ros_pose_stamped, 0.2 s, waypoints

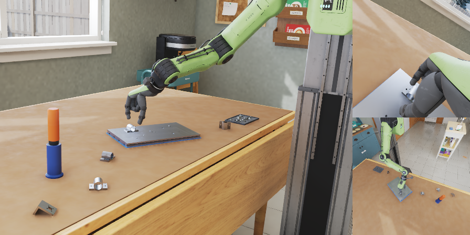R 385 -575 77, 9 -9 -99, -19 -98 8, 28, tips 15 16 125, 15 76 125, 6 43 74, -10 40 66. Base. Camera 1541 330 466, -82 -52 -25, -54 84 5
pose: {position: {x: 0.3848, y: -0.5752, z: 0.0766}, orientation: {x: 0.993, y: -0.095, z: 0.048, w: 0.043}}
gripper: {position: 0.0283}
thumb: {thumb_x: 0.0149, thumb_y: 0.0164, thumb_z: 0.1246}
index: {index_x: 0.0151, index_y: 0.0762, index_z: 0.1253}
middle: {middle_x: 0.0065, middle_y: 0.0432, middle_z: 0.0744}
ring: {ring_x: -0.0101, ring_y: 0.0405, ring_z: 0.0659}
base: {forward: 0.0000, left: 0.0000, turn_left: 0.000}

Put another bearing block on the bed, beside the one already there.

pose: {position: {x: 0.3889, y: -0.5520, z: 0.0795}, orientation: {x: 0.996, y: -0.035, z: 0.066, w: 0.038}}
gripper: {position: 0.0086}
thumb: {thumb_x: 0.0159, thumb_y: 0.0314, thumb_z: 0.1216}
index: {index_x: 0.0161, index_y: 0.0612, index_z: 0.1223}
middle: {middle_x: 0.0065, middle_y: 0.0432, middle_z: 0.0716}
ring: {ring_x: -0.0101, ring_y: 0.0404, ring_z: 0.0630}
base: {forward: -0.0001, left: 0.0000, turn_left: 0.000}
